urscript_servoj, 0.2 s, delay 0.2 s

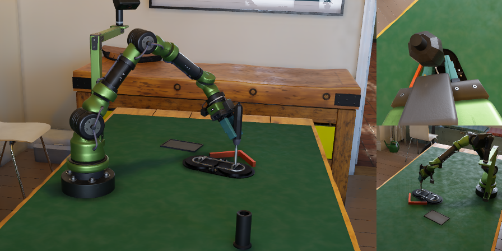R joints -40 33 4 92 -69 66 87, 454 243 896, 53 -34 -77, -53 -85 1, 28. Camera 495 -1532 1449, -11 95 -29, 99 12 3
servoj([-0.6998, 0.5823, 0.0759, 1.5998, -1.2040, 1.1540, 1.5269])
rq_move(179)

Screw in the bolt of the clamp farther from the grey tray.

servoj([-0.7067, 0.5793, 0.0750, 1.6095, -1.2084, 1.1504, 1.5430])
rq_move(255)
